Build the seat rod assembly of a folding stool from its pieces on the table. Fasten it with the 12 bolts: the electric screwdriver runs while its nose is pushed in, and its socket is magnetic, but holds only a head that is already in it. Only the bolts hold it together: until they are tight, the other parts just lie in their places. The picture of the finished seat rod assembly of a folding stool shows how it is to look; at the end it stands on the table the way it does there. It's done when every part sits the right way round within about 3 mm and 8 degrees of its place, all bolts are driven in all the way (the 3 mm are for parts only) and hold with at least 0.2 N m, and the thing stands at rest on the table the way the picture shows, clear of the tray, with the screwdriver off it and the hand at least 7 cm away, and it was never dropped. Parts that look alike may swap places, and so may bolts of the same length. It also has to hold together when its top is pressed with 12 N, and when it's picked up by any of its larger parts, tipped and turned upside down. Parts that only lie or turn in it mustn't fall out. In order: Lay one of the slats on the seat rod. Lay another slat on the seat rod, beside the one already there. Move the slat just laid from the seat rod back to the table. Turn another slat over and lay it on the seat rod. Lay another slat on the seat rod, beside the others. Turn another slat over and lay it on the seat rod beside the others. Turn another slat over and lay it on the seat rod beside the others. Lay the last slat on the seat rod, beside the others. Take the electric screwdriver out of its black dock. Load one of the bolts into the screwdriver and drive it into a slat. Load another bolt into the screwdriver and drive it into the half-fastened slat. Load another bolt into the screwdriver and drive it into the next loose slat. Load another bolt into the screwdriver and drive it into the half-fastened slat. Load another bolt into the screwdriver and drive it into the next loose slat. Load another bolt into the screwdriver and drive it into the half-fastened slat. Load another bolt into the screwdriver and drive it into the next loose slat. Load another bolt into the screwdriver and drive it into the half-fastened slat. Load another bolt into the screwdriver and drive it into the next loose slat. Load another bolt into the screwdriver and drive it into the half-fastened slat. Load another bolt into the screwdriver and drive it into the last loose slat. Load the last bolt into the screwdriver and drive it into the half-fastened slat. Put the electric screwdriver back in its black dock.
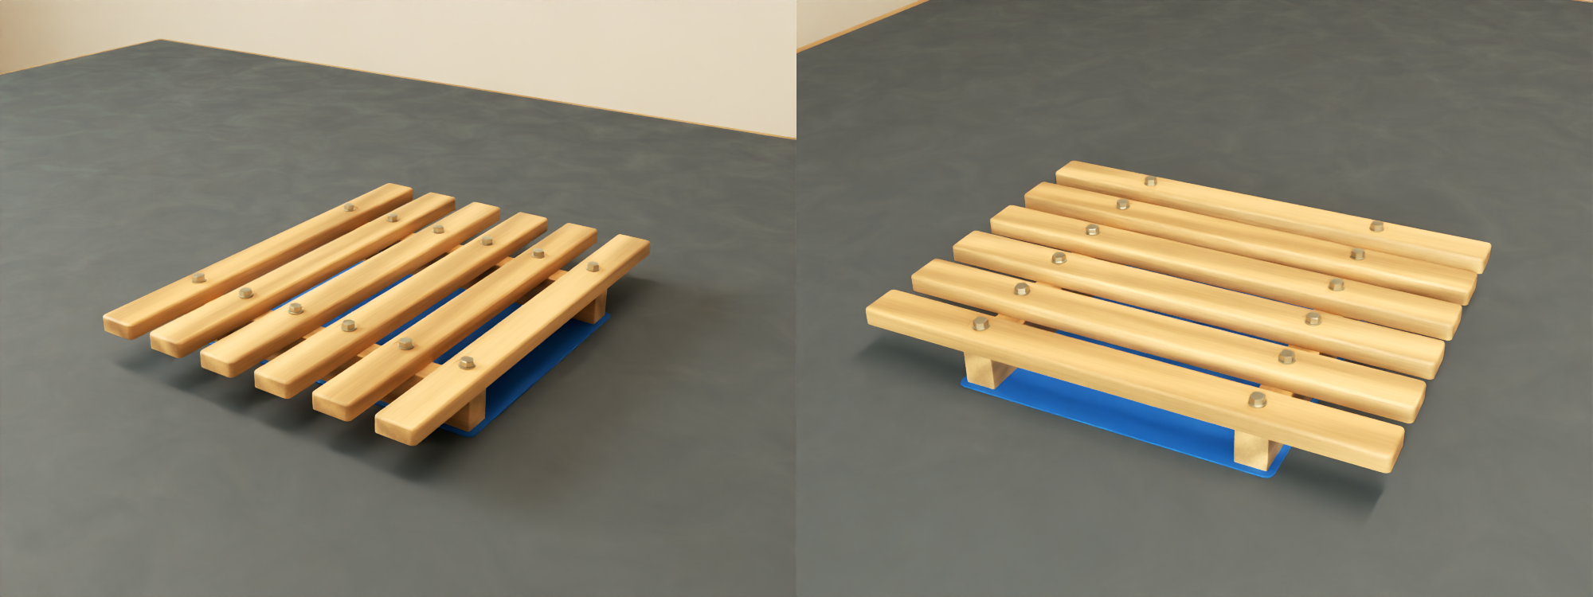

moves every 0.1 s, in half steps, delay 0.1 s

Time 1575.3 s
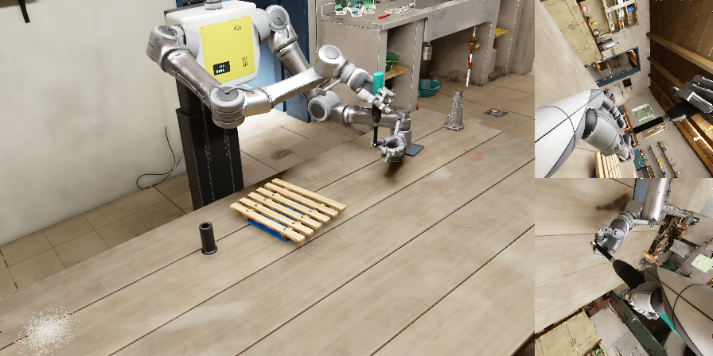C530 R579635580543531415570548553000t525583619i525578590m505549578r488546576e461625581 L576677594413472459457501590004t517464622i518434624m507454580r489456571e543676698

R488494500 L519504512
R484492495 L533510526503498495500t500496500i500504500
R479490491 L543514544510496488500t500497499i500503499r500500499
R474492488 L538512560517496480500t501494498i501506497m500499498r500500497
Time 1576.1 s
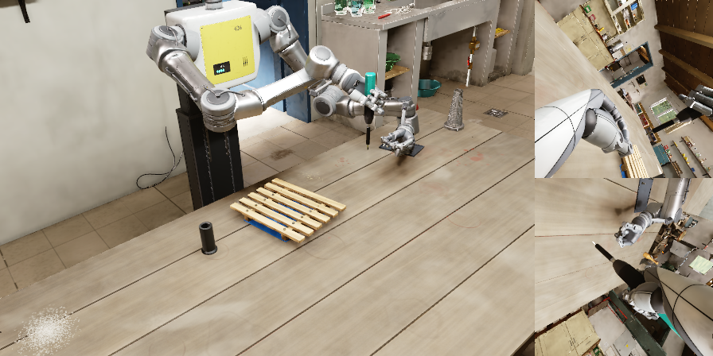C530 R572634576545531416569548555000t525583619i525578590m505549578r488546576e453626576 L588683611413495452452495588000t519456620i520443621m507453576r489456568e549677713

R459516478502492501500 L515504562523494475500m500499504
R457518477502490501500 L514504564522494474500
R456518476502490501500 L514506564522494474500i499498501m500500503
R457518475502490501500 L512506562523494475500
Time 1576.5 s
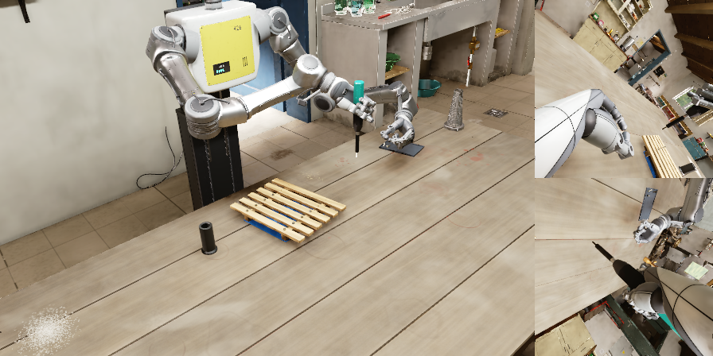C530 R564639572551531420565548560000t525583619i525578590m505549578r488546576e442628571 L592685624417520449446490583000t518460622i519439624m507453579r489456571e550678728

R459518476500490500500 L512506560523494475500m500500501
R460518477501492498500 L512504560523494475500
R462516478503492499500 L512504560522494474500
R460516477502490501500 L511506557522494474500
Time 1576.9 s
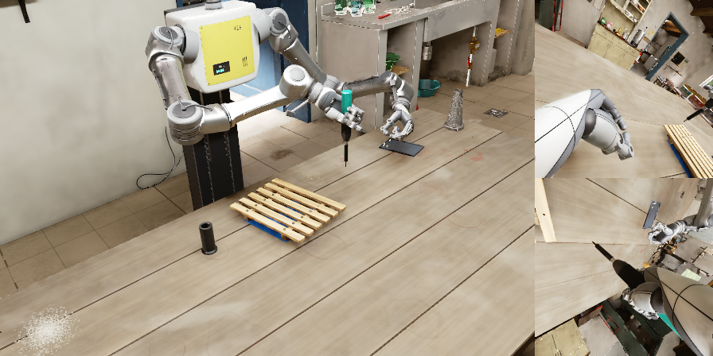C530 R556643567556531423561548563000t525583619i525578590m505549578r488546576e430630568 L596687636424542450440486579000t518460622i519438624m507453580r489456571e551676741

R460516477502490501500 L509508556523494475500
R460516474502490501500 L508510558525492473500
R460516477502490501500 L510510559525492473500
R459516478502490501500 L510510559523494475500
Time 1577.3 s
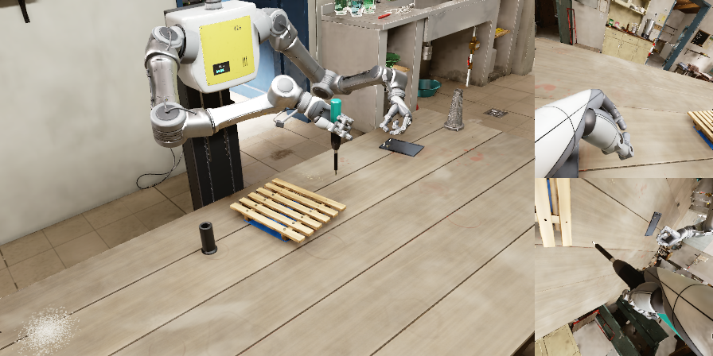C530 R548647562561531427556548568000t525583619i525578590m505549578r488546576e418630565 L599690650438564455433486573000t518460622i519438624m507453580r489456571e551673753

R459518478502490501500 L511510557523494475500
R462520478500490500500 L509512556523494475500e489494531
R465524477500492500500 L509512556523494475500
R471526479502494501500 L511512557523492475500
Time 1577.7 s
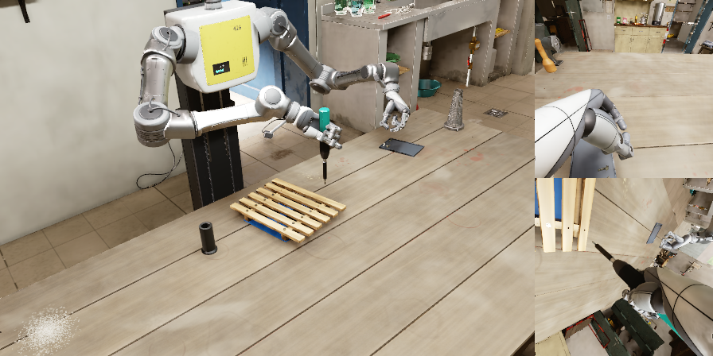C530 R540652557567531433550548572000t525583619i525578590m505549578r488546576e407628563 L604693665456584467426487566000t518460622i519438624m507453580r489456571e549671762

R476524485502494501500 L511512557525492473500
R484522492 L511512557525494473500
R491522496502498501500 L511510557523494475500
R496522500 L511512557523494475500
